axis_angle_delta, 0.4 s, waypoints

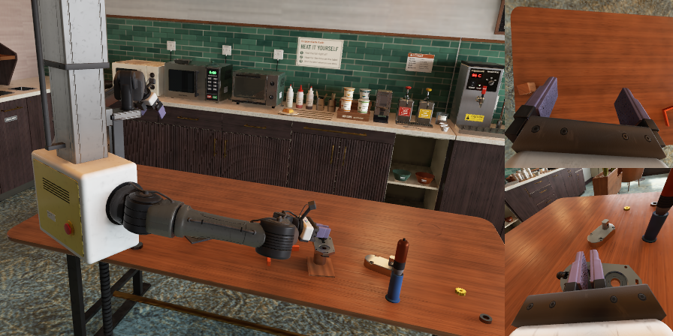R 649 -483 151, 77 -60 -22, -61 -79 -1, 8. L 547 382 449, 56 14 -82, 26 -97 0, 94. Base. Camera -618 -1152 867, 73 60 -33, 64 -76 6

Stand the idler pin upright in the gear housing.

right position: 0.1 -0.1 -0.3; rotation: 0.37 0.91 0.15 0.2; gripper: 0.6
left rotation: 0.36 0.89 0.28 0.5
base: 0.0 0.0 0.0
